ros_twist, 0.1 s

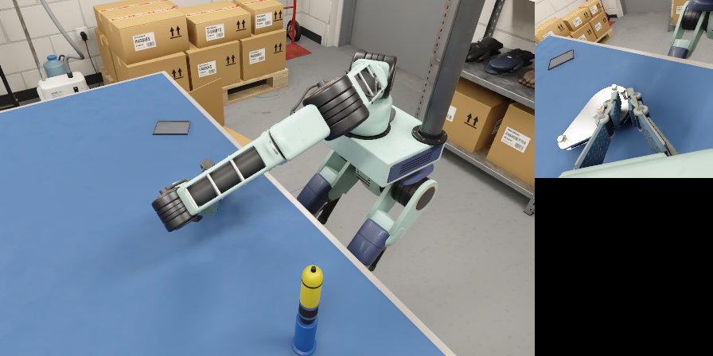R 450 -80 56, -57 -62 -54, -71 70 -5, 14. Camera 769 655 752, -42 -64 -64, -84 54 1

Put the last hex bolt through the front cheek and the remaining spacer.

twist: {linear: {x: 0.000, y: 0.000, z: 0.000}, angular: {x: 0.00, y: 0.00, z: 0.00}}
gripper: {position: 0.028}
